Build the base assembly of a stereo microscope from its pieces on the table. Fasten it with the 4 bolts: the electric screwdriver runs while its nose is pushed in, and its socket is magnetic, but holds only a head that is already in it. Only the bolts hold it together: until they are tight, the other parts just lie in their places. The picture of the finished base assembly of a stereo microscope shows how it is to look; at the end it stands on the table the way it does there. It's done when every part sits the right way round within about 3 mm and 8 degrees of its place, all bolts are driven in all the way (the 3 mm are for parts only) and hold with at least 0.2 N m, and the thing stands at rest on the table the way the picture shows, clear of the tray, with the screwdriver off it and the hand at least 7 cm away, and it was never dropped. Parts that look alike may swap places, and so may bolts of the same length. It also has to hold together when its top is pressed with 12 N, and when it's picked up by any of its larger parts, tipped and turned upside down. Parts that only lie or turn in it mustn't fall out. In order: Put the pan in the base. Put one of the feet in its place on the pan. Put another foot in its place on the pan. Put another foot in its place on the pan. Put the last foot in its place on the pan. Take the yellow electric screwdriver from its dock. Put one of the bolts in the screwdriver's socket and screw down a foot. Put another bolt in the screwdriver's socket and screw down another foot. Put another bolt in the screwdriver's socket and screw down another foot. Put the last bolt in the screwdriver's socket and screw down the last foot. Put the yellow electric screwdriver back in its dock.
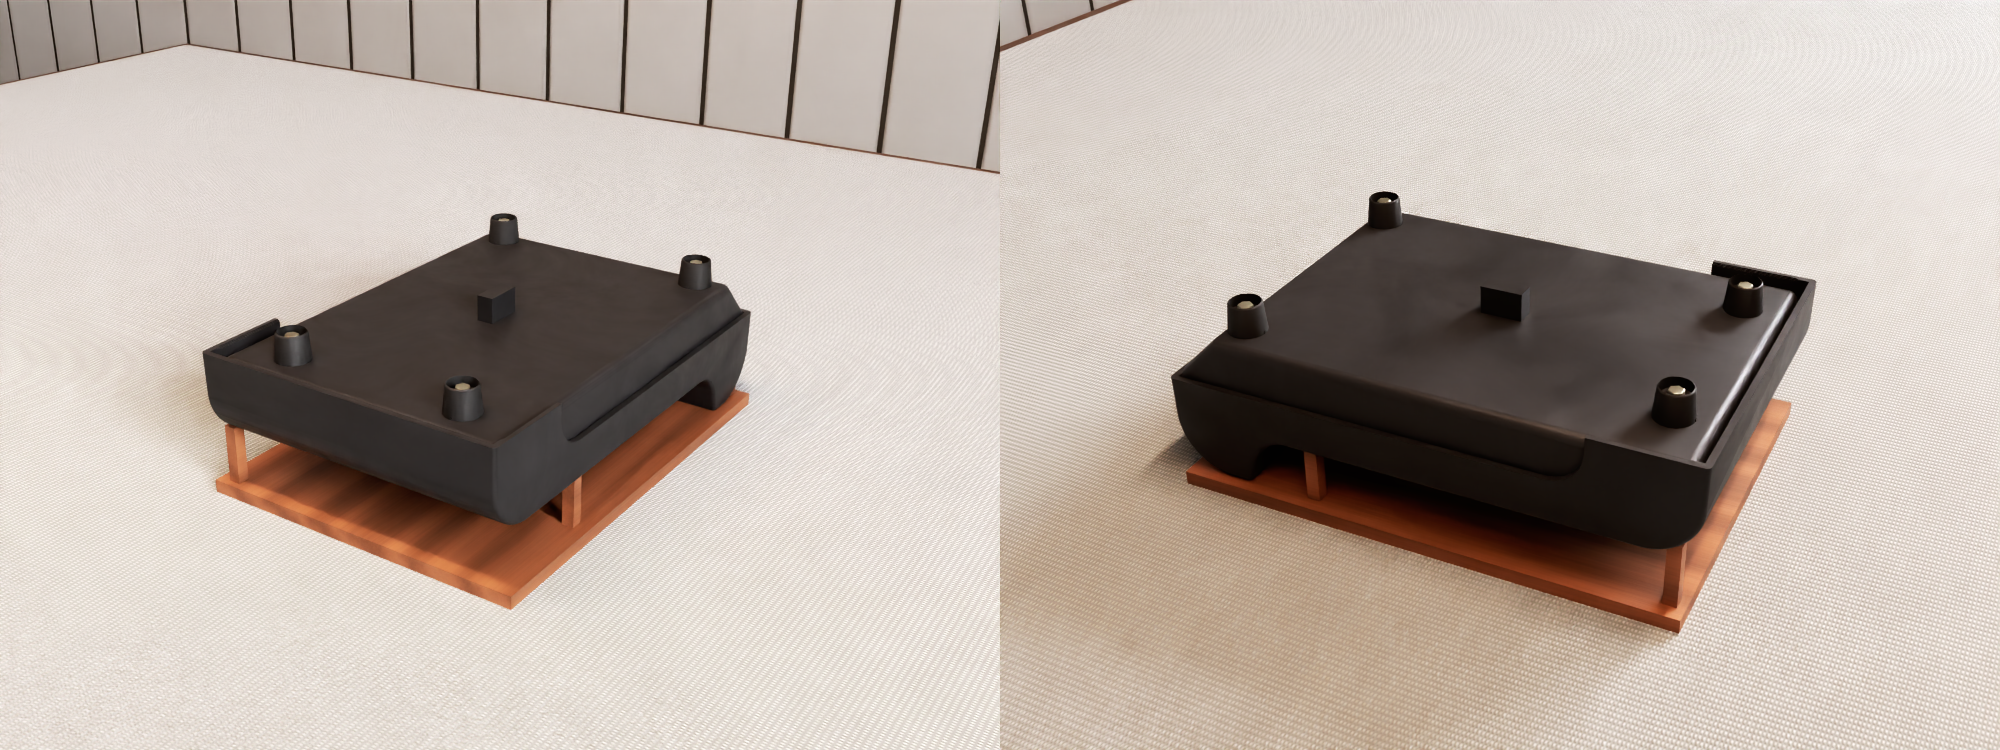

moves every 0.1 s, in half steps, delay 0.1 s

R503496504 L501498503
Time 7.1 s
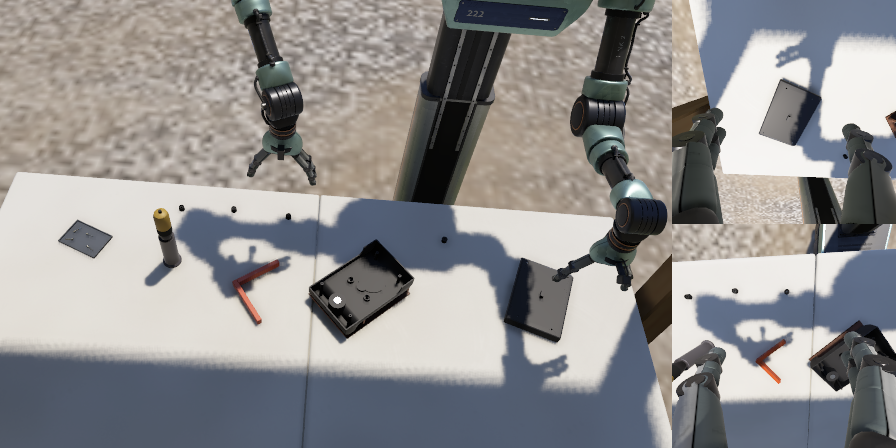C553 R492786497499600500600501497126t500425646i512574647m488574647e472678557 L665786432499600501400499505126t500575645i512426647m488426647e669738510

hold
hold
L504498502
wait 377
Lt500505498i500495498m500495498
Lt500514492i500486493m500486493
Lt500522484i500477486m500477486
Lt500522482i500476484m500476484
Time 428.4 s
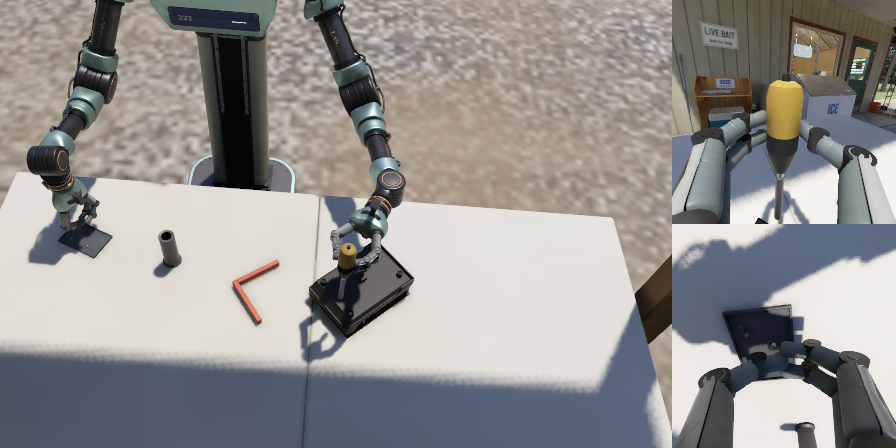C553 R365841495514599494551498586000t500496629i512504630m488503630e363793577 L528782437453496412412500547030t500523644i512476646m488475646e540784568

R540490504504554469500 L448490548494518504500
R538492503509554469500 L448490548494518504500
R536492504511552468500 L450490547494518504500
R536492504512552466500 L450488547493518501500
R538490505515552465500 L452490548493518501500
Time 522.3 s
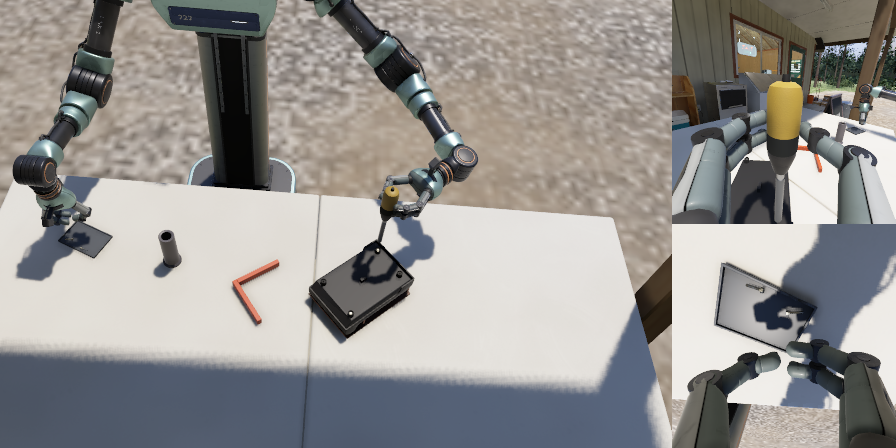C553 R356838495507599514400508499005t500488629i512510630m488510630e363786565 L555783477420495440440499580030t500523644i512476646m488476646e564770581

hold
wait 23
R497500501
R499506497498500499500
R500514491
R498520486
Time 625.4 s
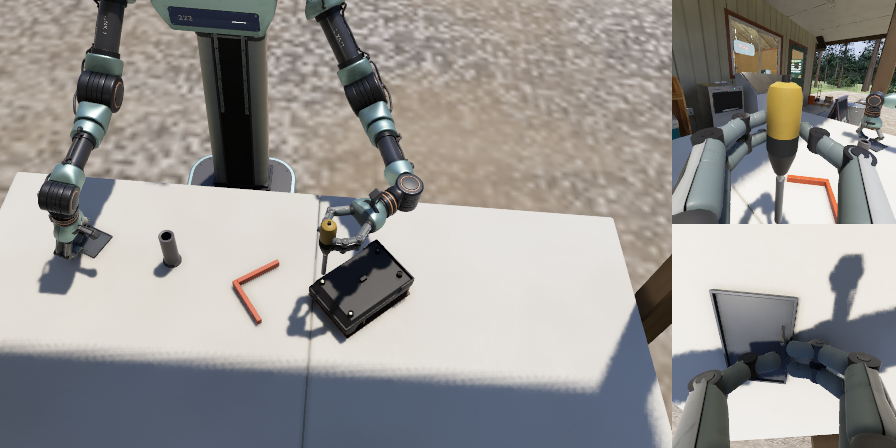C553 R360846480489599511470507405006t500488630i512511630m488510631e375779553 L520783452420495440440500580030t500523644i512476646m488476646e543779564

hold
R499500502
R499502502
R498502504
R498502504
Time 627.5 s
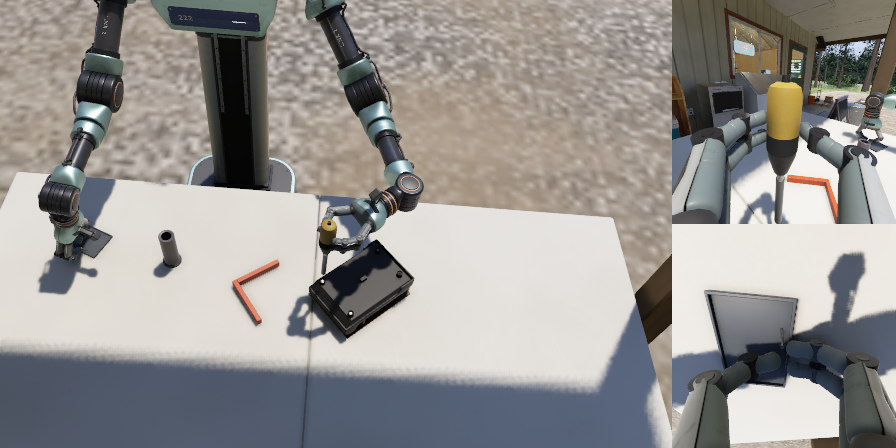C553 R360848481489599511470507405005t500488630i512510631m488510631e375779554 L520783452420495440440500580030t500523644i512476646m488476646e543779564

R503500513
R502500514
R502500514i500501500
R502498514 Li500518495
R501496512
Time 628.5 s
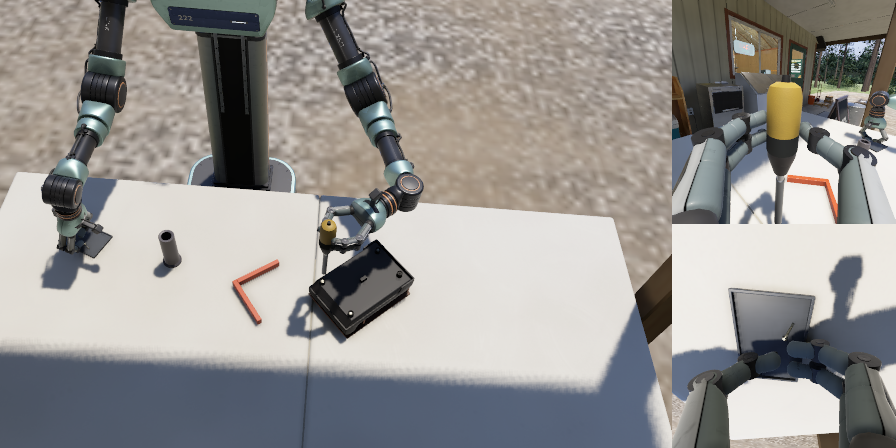C553 R361844484489599511470507405006t500488630i512511631m488510631e375783558 L520783452420495440440500580030t500523644i512475646m488476646e543779564

R477464511
R473478514
R477490511
hold
hold
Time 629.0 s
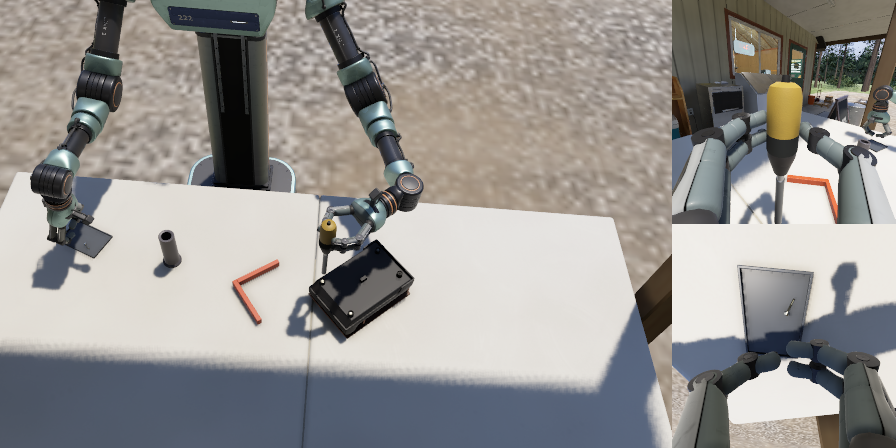C553 R356839486489599511470507405005t500488630i512511631m488510631e371784560 L520783452420495440440500580030t500523644i512475646m488476646e543779564

hold
hold
R498498504
hold
Li500519494
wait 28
R499498502500496500500
R500498500500490500500
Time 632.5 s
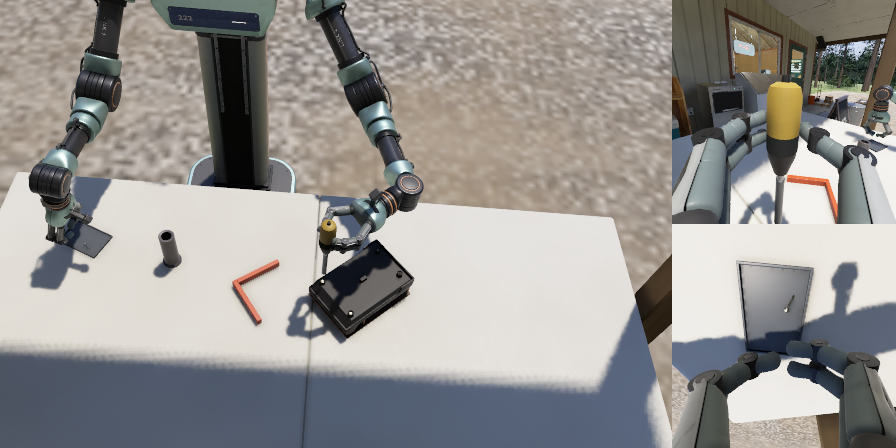C553 R356839486489599511470507405005t500488630i512511631m488510631e371784560 L520783452420495440440500580030t500523644i512475646m488476646e543779564

R502496496500480500500
R504496493500466500500
R503496490500456500500
R503496488500450500500
R503498488500446500500
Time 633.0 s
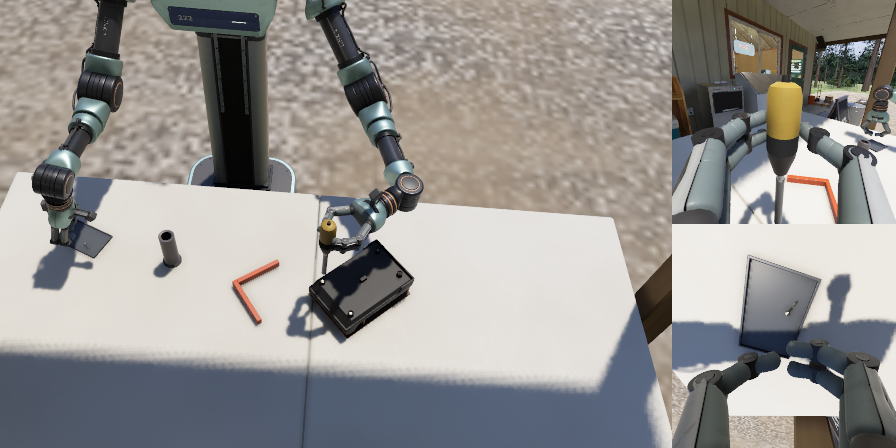C553 R356838484486599509494508400005t500488630i512511631m488510631e373784559 L520783452420495440440500580030t500523644i512475646m488476646e543779564

R503498488500444500500
R501498489500444500500
R501498489498444499500
R503498490500448500500
R502498492500454500500
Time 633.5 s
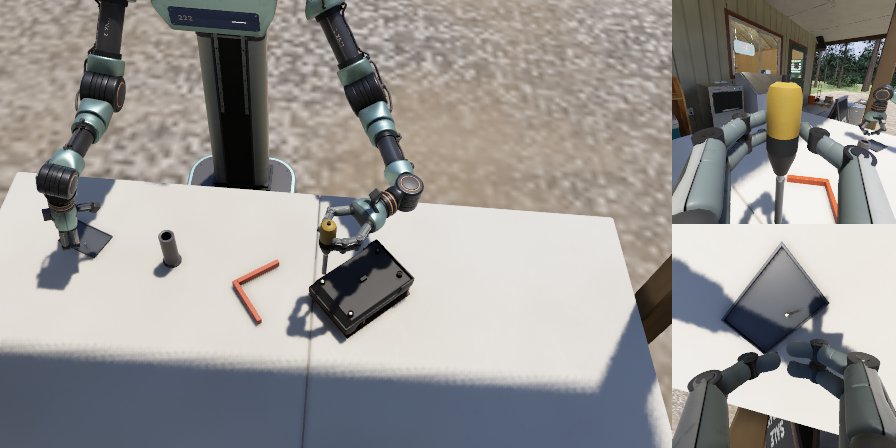C553 R357838480484599500549508413005t500488630i512510631m488510631e374785560 L520783452420495440440500580030t500523644i512475646m488476646e543779564

R501498494500466500500
R498498499500480500500
R500496500498490499500
hold
R498498504500500500500
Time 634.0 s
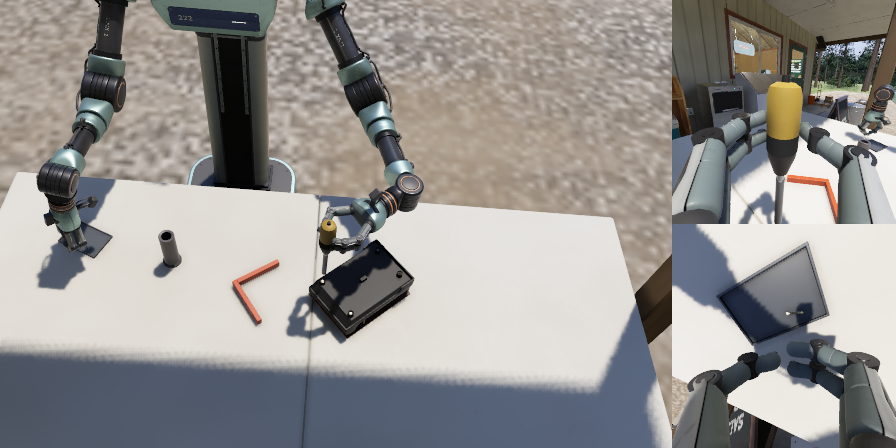C553 R358838478484599496567508427005t500488630i512510631m488510631e374785560 L520783452420495440440500580030t500523644i512475646m488476646e543779564

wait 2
R499500502
R504506506
R509512509
R513518511
R516522512
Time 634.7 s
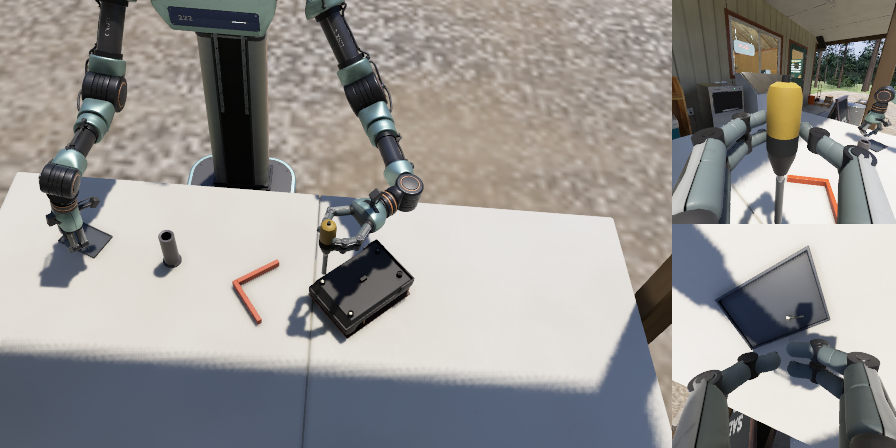C553 R359840479484599496567508427005t500488630i512510631m488510631e375786561 L520783452420495440440500580030t500523644i512475646m488476646e543779564

R516524512
R512520508
R504514506
R500510504
hold
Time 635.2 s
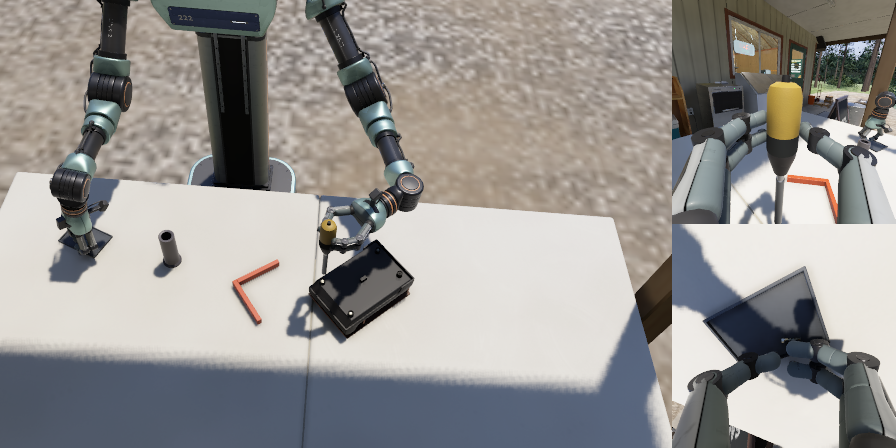C553 R362846481484599496567508427005t500488630i512510631m488510631e377787563 L520783452420495440440500580030t500523644i512475646m488476646e543779564

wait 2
R498498504
hold
R498500504
R499502502
hold
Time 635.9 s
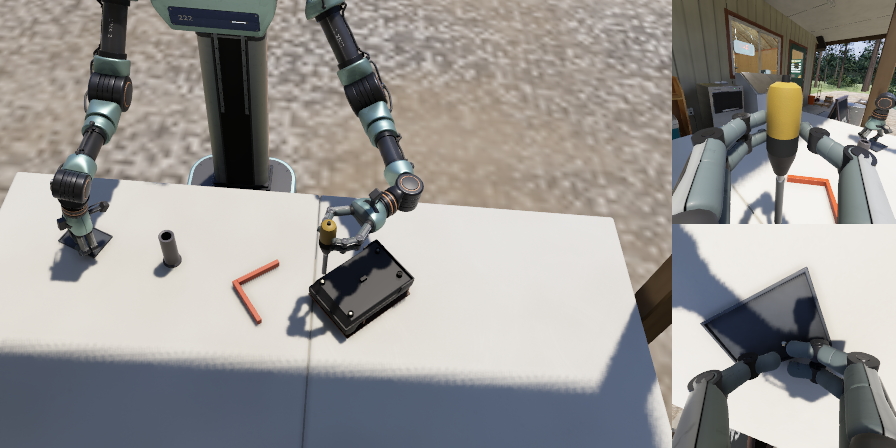C553 R362847481484599496567508427005t500488630i512510631m488510631e377788563 L520783452420495440440500580030t500523644i512475646m488476646e543779564

R499500502
R498502504
R498502504
R498502504
R498502504
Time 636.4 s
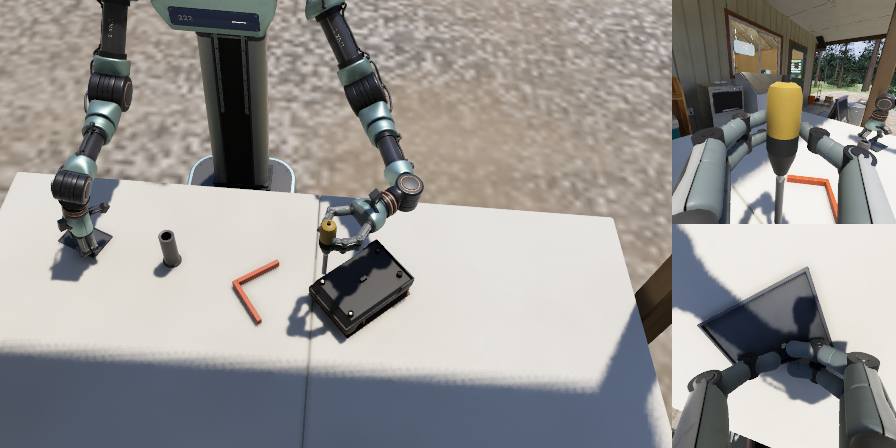C553 R362848481484599496567508427005t500488630i512510631m488510631e377788563 L520783452420495440440500580030t500523644i512475646m488476646e543779564

R498504504
Ri500501500
R499498502
hold
hold
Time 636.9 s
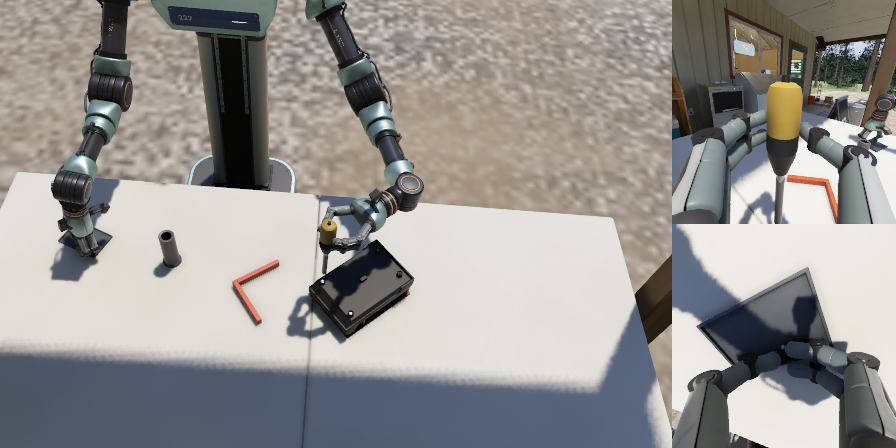C553 R362848481484599496567508427005t500488630i512510630m488510631e377788563 L520783452420495440440500580030t500523644i512475646m488476646e543779564

Ri500501501
R498498504
Lt500477491
hold
hold
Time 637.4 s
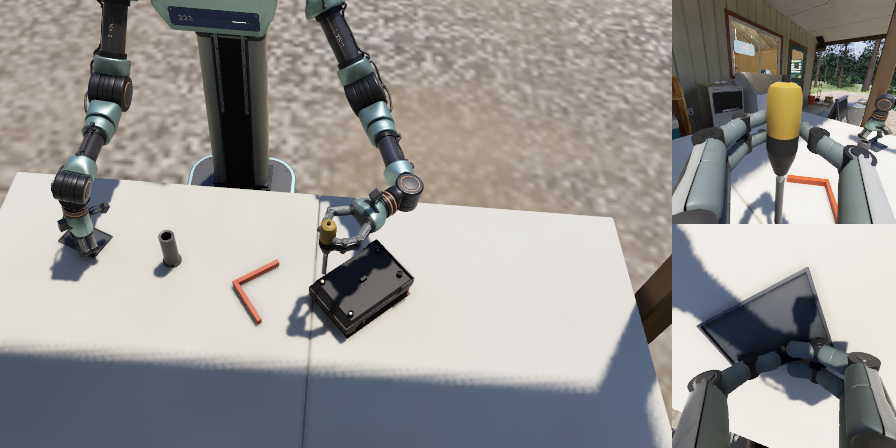C553 R362848481484599496567508427005t500488630i512511630m488510631e377788563 L520783452420495440440500580030t500523644i512476646m488476646e543779564

hold
R498498504500498500500
hold
R495498506
R491498509498500499500
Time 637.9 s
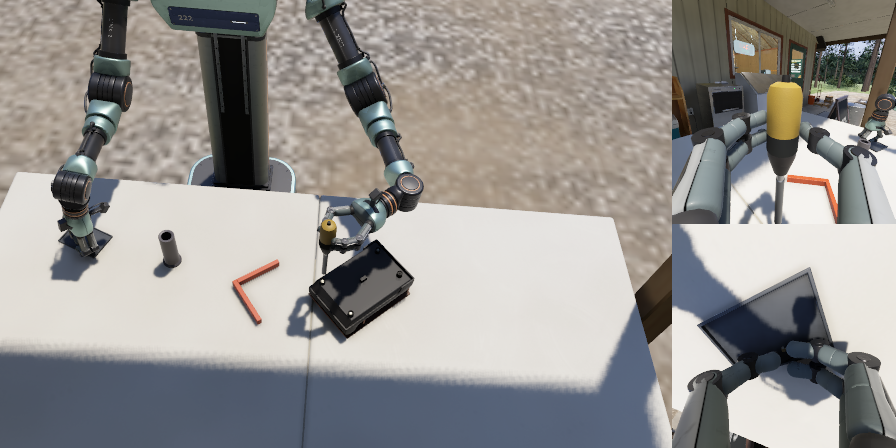C553 R362848481484599496568508427005t500488630i512511631m488510631e377788563 L520783452420495440440500580030t500523644i512476646m488476646e543779564

R490498511
R492498512
R492498512
R491500509
R490500511
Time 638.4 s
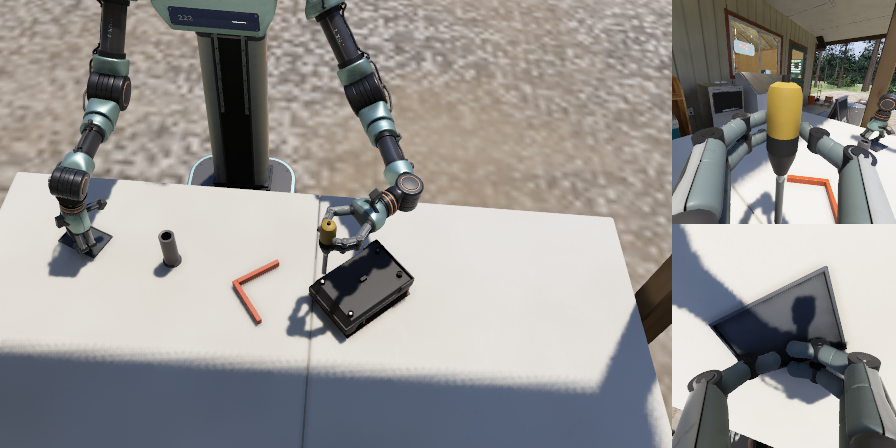C553 R360848483484599495568508427006t500488630i512511631m488510631e375789566 L520783452420495440440500580030t500523644i512476646m488476646e543779564

R490498511
R490496511
R494494508
R498488504
R502482501
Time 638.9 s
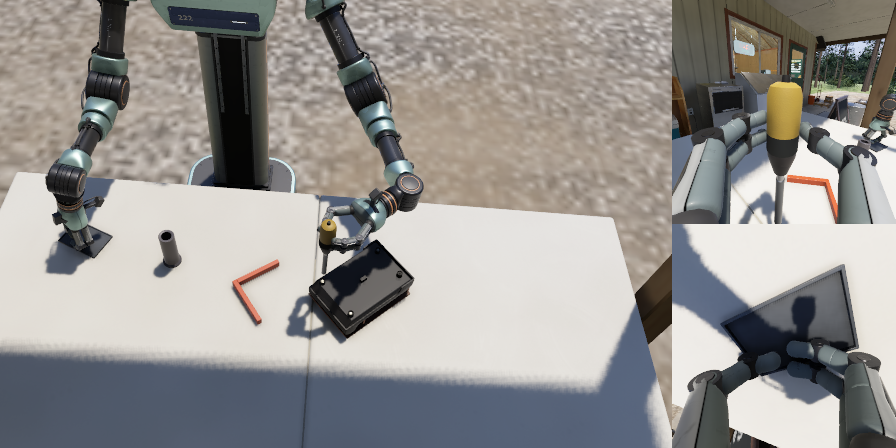C553 R358848485484599495568507427006t500488630i512511631m488510631e374790568 L520783452420495440440500580030t500523644i512476646m488476646e543779564

R502478501
R500476500501496498500
R500470496502484496500
R503470490504472495500
R505482485505460494500
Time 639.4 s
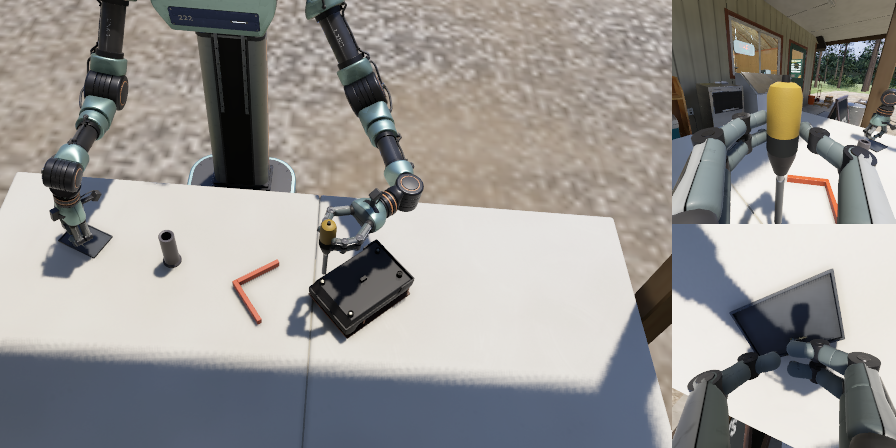C553 R359841484486599495574507433006t500488630i512511631m488510631e373790567 L520783452420495440440500580030t500523644i512476646m488476646e543779564

R507494481507454490500
R508498479507452490500
R507498481505452489500
R505498485504458491500
R504496487504466493500
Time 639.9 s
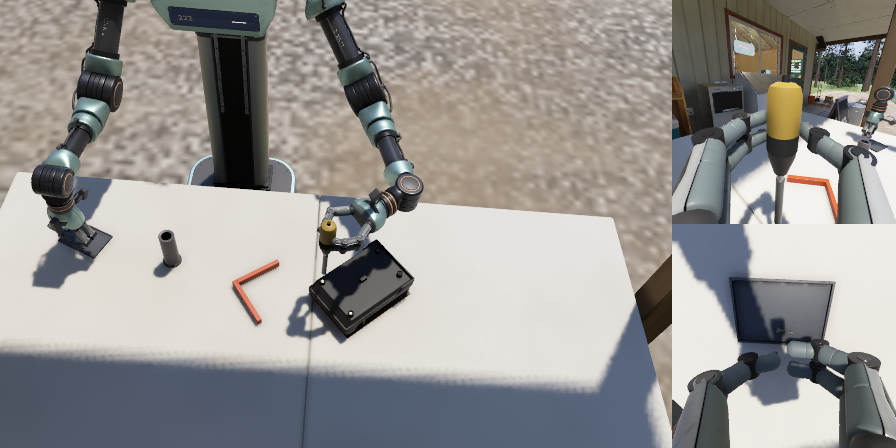C553 R361840478497600498596503474006t500488630i512511631m488510631e372783559 L520783452420495440440500580030t500523644i512476646m488476646e543779564

R504496491503478495500
R502498496501488498500
R500498500500494500500
R499498502
hold
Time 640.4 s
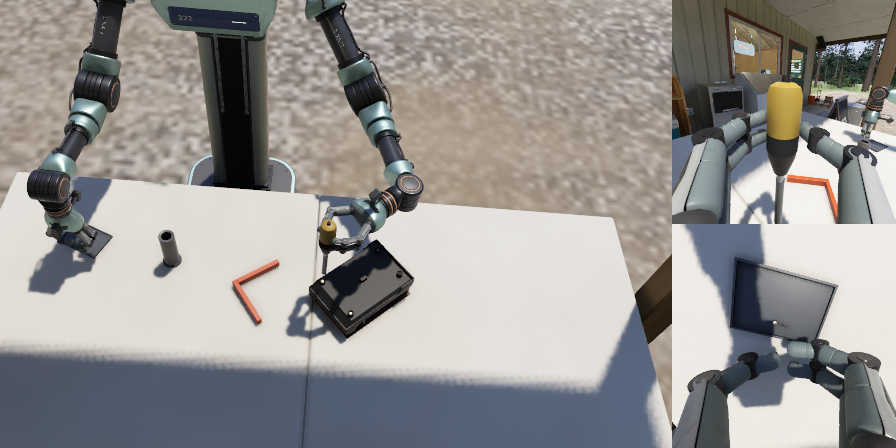C553 R362840476499600499599501486006t500488630i512511631m488510631e372781556 L520783452420495440440500580030t500523644i512476646m488476646e543779564

hold
hold
Li500519493
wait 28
R498496504500504500500
R496496505499508502500
R491496505496516505500
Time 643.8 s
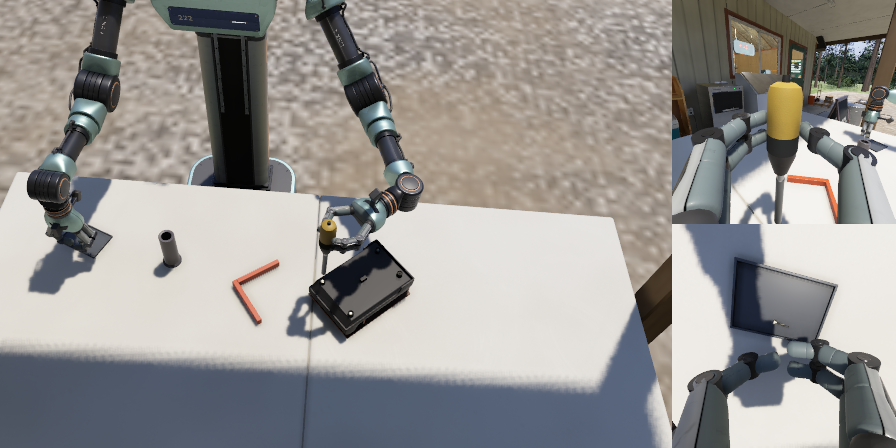C553 R362840476499600500599501484006t500488630i512511631m488510631e372781556 L520783452420495440440500580030t500523644i512476646m488476646e543779564

R486496506493526505500
R481494506492534507500
R479492506491538509500
R479492506493536510500
R482492505493534510500
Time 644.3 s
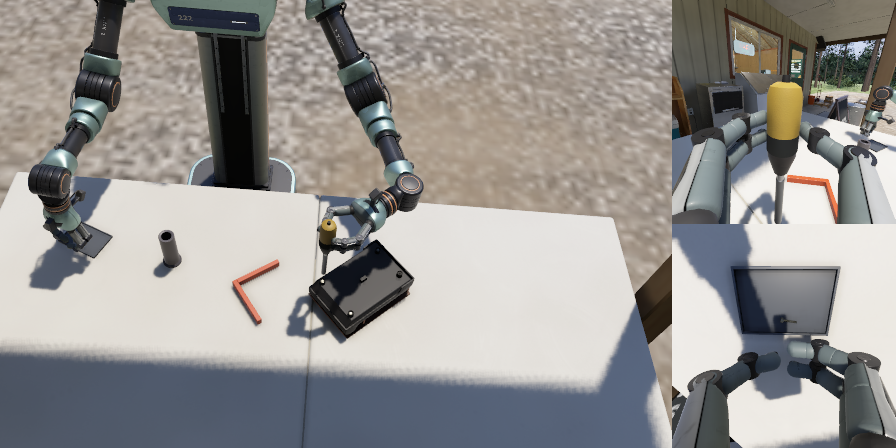C553 R358839477492600495591505460006t500488630i512511631m488510631e371784560 L520783452420495440440500580030t500523644i512476646m488476646e543779564

R488494505495524506500
R493496505496516505500
hold
R499498502500502500500
R499498502
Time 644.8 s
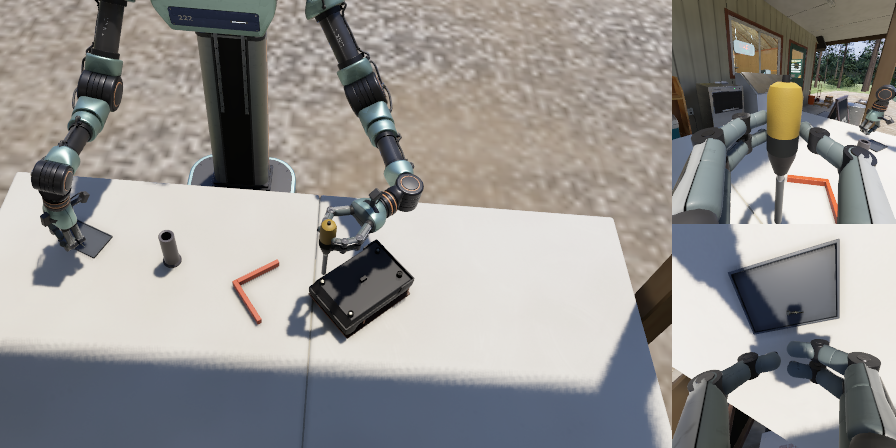C553 R355838478485599493581508442006t500488630i512511631m488510631e371785561 L520783452420495440440500580030t500523644i512476646m488476646e543779564

hold
hold
R498500504
R501506507
R506514510
R514520513
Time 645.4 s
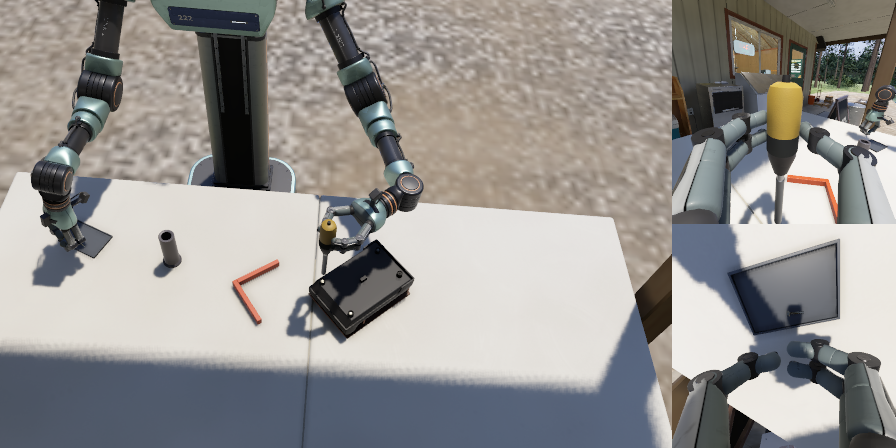C553 R355839478485599493581508442006t500488630i512511631m488510631e372786562 L520783452420495440440500580030t500523644i512476646m488476646e543779564

R514524516
R511522514
R508520511
R505516507
R503510504
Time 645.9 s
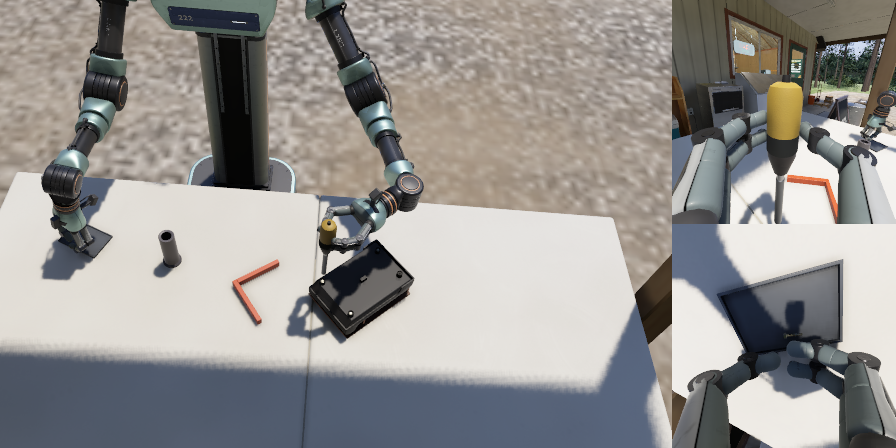C553 R358845481485599493581508442006t500488630i512511631m488510631e374788565 L520783452420495440440500580030t500523644i512476646m488476646e543779564

R501504503
hold
R498498504
hold
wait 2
R499500502
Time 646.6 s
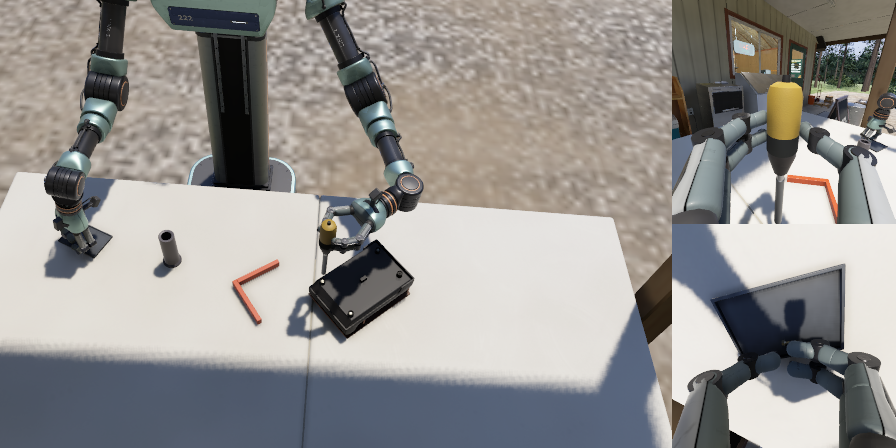C553 R359847481485599493581508442006t500488630i512511631m488510631e374789565 L520783452420495440440500580030t500523644i512476646m488476646e543779564

R498502504
R498502504
R498502504
hold
R498502504
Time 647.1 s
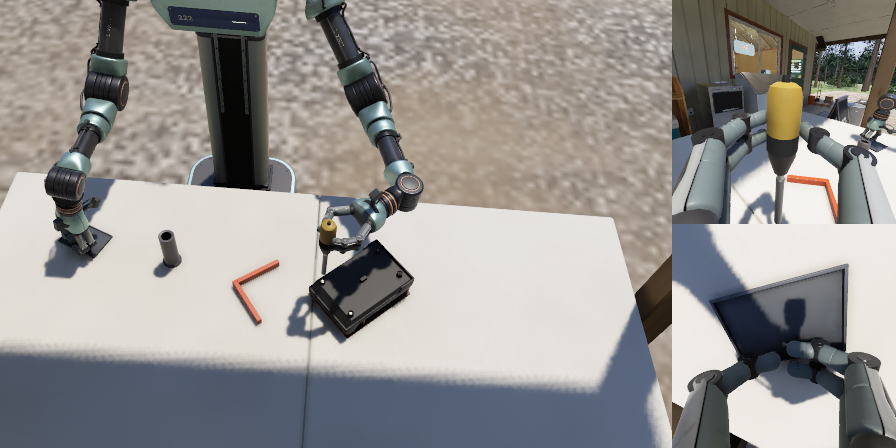C553 R359848481485599493581508442005t500488630i512511631m488510631e374789565 L520783452420495440440500580030t500523644i512476646m488476646e543779564

R498504504
Ri500499500
R499498502i500500501
hold
hold
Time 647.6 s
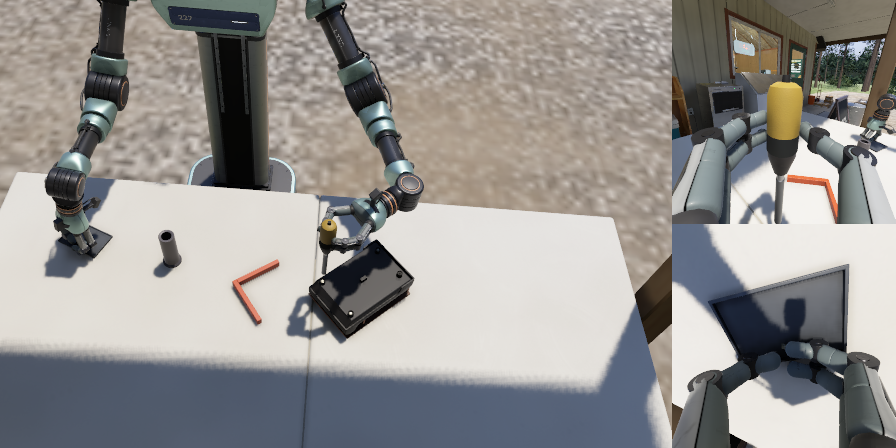C553 R359848481485599493581508442005t500488630i512510630m488510631e374789565 L520783452420495440440500580030t500523644i512476646m488476646e543779564

R498498504i500501501
hold
hold
Ri500501501
hold
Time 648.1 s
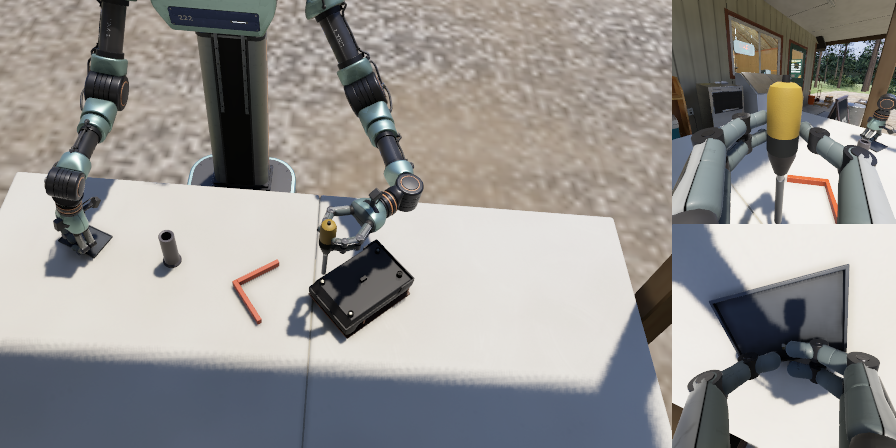C553 R359848481485599493581508442005t500488630i512510630m488510631e374789566 L520783452420495440440500580030t500523644i512476646m488476646e543779564

hold
R499498502499502502500
R496496505
R492498507i500501501
R489498508i500501500
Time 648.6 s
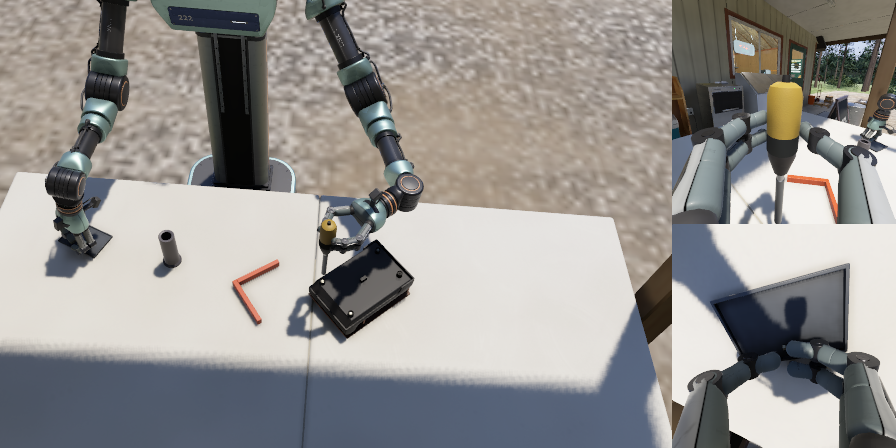C553 R358848482485599493580508441005t500488630i512511631m488510631e374789566 L520783452420495440440500580030t500523644i512476646m488476646e543779564

R489498508i500500499
R491498509
R491496509
R489496508
R489498508
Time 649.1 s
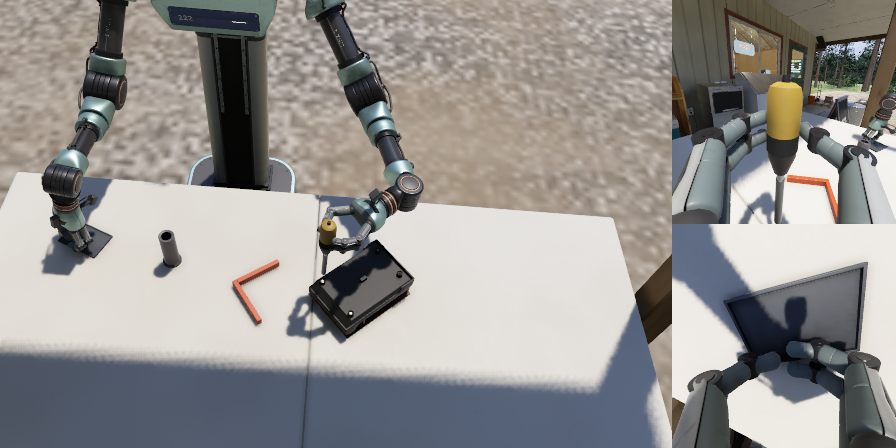C553 R356847483485599493581508441005t500488630i512511630m488510631e372790567 L520783452420495440440500580030t500523644i512476646m488476646e543779564

R489498508
R491498509
R494496508
R497488505
R499480502
